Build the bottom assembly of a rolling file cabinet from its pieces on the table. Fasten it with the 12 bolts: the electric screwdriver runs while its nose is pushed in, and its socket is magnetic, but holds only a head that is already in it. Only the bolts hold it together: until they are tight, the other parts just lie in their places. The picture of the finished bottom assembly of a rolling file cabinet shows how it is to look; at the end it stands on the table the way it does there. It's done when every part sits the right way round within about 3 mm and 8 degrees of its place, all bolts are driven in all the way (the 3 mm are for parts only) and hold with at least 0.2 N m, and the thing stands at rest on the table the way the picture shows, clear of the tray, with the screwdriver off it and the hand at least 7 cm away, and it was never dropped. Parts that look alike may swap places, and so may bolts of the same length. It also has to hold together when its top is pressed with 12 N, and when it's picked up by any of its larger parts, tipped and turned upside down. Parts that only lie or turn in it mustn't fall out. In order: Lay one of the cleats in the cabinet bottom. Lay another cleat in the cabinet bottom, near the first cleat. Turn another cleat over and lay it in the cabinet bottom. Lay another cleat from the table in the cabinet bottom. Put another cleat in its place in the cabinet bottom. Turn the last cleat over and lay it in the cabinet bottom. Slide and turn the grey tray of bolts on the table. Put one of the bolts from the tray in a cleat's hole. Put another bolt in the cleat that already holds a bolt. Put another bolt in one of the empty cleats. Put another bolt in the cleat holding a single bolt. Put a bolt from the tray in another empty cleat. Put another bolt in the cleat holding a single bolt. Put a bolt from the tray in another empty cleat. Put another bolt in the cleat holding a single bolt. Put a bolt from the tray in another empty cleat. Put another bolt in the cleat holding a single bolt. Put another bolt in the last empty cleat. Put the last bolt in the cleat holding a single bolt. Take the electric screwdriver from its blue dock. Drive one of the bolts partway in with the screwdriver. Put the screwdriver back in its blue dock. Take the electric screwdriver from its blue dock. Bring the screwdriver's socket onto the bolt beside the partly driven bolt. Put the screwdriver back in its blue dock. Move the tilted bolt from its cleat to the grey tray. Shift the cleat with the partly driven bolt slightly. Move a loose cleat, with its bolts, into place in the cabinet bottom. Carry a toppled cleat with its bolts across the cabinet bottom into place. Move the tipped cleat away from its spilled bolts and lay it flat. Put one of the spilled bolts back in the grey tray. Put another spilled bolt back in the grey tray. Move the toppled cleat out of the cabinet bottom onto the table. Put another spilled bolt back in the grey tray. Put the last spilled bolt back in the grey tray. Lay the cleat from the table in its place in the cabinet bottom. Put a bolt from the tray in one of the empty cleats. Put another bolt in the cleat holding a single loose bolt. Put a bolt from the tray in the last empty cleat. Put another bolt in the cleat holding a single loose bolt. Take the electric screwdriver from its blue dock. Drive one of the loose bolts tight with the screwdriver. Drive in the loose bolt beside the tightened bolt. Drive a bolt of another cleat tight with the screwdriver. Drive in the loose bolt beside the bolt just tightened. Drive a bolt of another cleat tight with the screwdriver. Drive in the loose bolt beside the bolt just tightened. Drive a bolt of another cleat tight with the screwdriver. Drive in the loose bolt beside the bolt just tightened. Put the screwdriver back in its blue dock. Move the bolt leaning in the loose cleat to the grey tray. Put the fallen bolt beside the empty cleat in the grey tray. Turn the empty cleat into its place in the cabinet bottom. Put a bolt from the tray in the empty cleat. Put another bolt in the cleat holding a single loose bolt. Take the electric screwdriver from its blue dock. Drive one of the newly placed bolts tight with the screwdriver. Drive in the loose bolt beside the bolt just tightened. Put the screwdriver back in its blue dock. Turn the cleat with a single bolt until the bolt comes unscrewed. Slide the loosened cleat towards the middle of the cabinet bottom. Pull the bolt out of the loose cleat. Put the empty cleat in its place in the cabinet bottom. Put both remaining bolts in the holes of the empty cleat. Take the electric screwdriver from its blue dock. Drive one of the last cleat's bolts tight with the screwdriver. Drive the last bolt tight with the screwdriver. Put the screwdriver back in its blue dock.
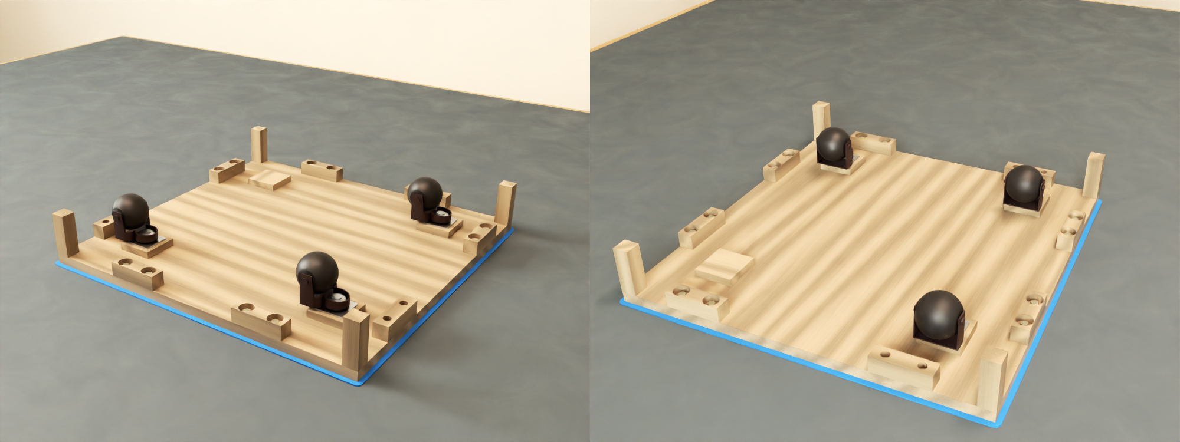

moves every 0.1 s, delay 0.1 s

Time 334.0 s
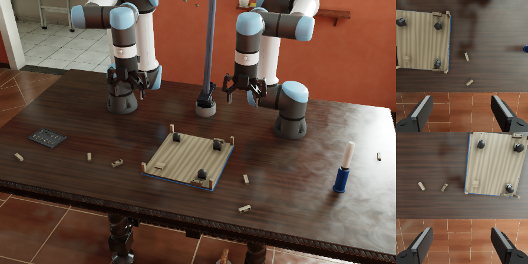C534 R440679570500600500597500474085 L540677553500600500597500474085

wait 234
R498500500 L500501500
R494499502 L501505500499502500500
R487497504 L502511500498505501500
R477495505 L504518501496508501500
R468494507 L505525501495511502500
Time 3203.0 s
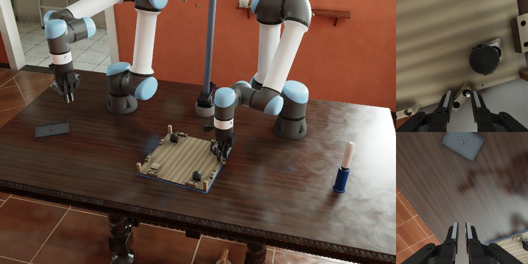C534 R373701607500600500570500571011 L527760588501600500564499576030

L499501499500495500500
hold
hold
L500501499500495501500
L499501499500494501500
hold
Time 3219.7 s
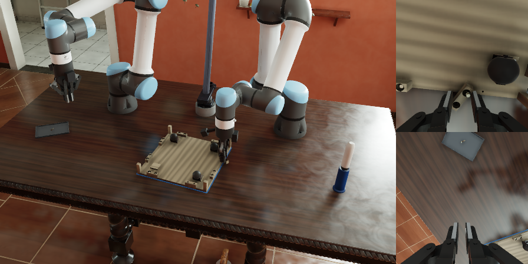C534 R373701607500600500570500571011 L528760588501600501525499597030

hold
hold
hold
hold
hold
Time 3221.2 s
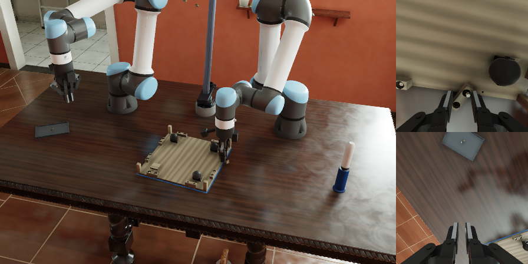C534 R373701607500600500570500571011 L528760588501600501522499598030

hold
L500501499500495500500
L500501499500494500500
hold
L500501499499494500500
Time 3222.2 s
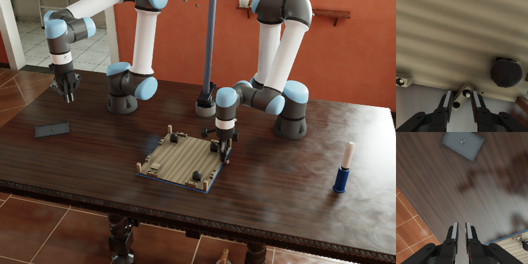C534 R373701607500600500570500571011 L528760588501600501517499599030

hold
L499501499500495501500
L500501499499494501500
hold
L499501499500495500500
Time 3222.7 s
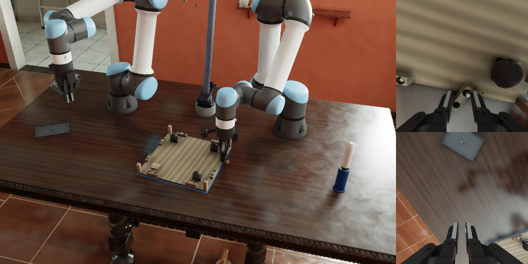C534 R373701607500600500570500571011 L528760588500600500515500599030

hold
L499501499500495500500
hold
hold
L499501500500495501500
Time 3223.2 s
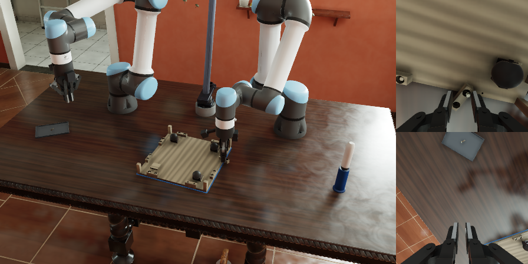C534 R373701607500600500570500571011 L528760588501600501513499599030

hold
L499501500500495500500
L499501500500495500500
hold
hold
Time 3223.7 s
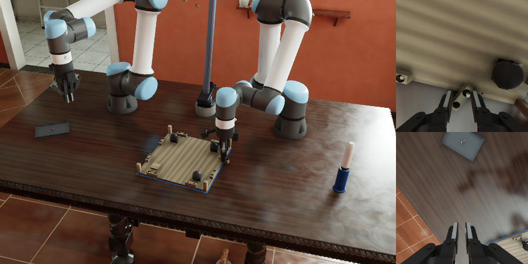C534 R373701607500600500570500571011 L529760588501600500512500599030

L499501500500495501500
hold
L499501500500495500500
hold
hold
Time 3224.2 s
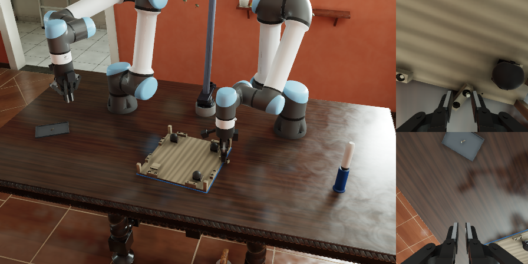C534 R373701607500600500570500571011 L529760588501600500510500600030

hold
L499501500500495501500
hold
hold
L499501499500495500500
hold
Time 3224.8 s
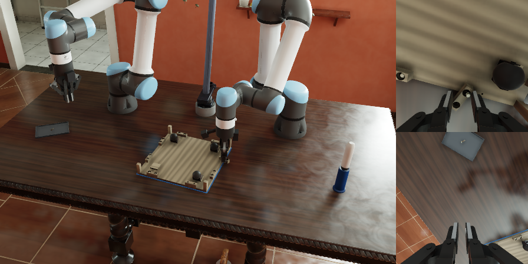C534 R373701607500600500570500571011 L529760588501600500508500600030

hold
hold
L499500499500495501500
hold
hold
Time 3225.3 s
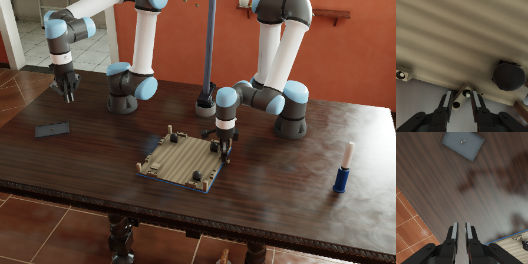C534 R373701607500600500570500571011 L529760588501600500506500600030

L499501500500496500500
hold
L499501499500495500500
hold
hold
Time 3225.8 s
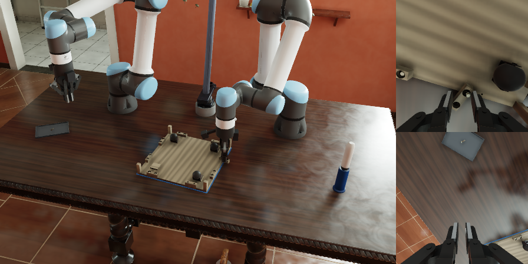C534 R373701607500600500570500571011 L529760588501600501505499600030

hold
L499501499499495501500
hold
hold
L499501500500495500500
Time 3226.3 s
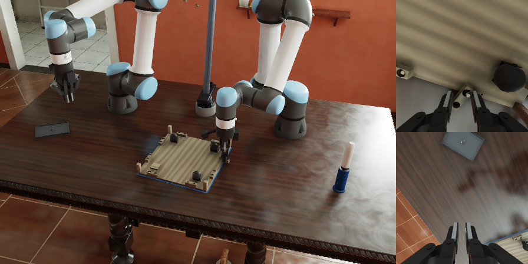C534 R373701607500600500570500571011 L529760589501600500504500600030

hold
L500501500
hold
L500501500500495500500
L500501499
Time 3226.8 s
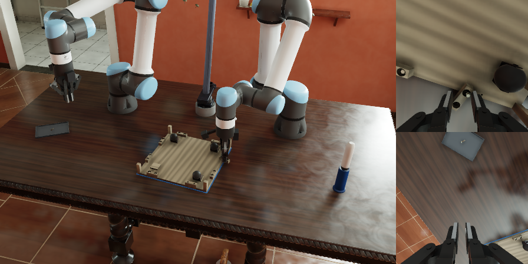C534 R373701607500600500570500571011 L529760589501600500502500600030

hold
L500501499500495500500
hold
hold
hold
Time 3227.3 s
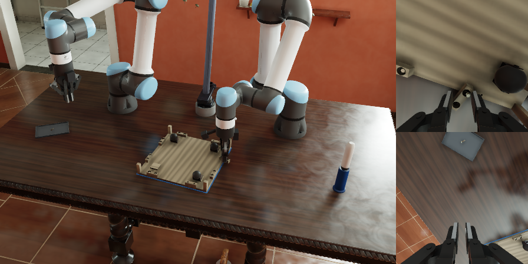C534 R373701607500600500570500571011 L529760589501600500500500600030

L500501499500495501500
hold
hold
L500501499500495500500
hold
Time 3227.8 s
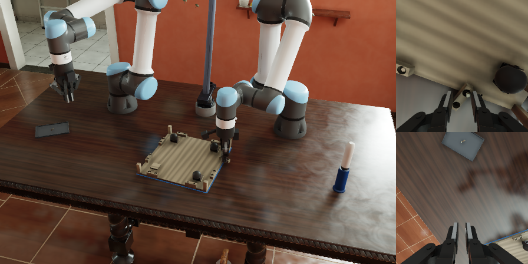C534 R373701607500600500570500571011 L529760589501600500499500600030

hold
L500501500500496500500
hold
L500501499500496500500
hold
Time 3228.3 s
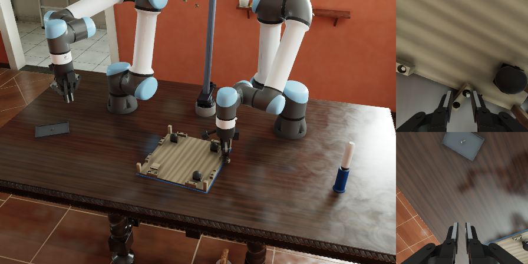C534 R373701607500600500570500571011 L529760589501600500497500600030

L500501499500495500500
hold
hold
hold
hold
hold
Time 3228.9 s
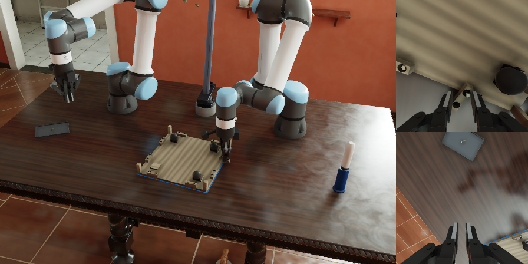C534 R373701607500600500570500571011 L529760589501600501496500600030

hold
hold
hold
hold
hold
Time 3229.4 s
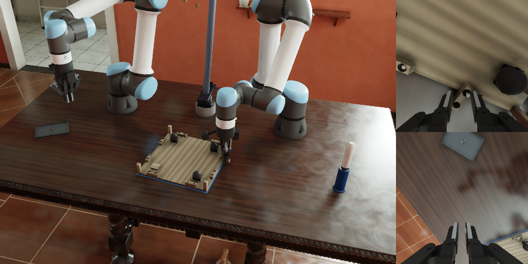C534 R373701607500600500570500571011 L529760589501600501495499600029

hold
hold
hold
hold
hold
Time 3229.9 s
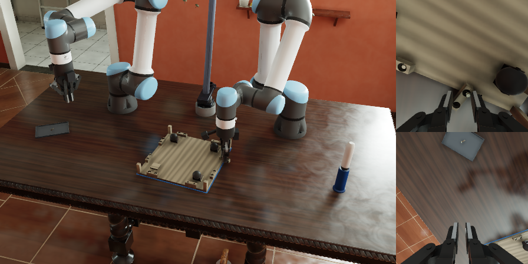C534 R373701607500600500570500571011 L529760589501600501495499600029

hold
hold
hold
hold
hold
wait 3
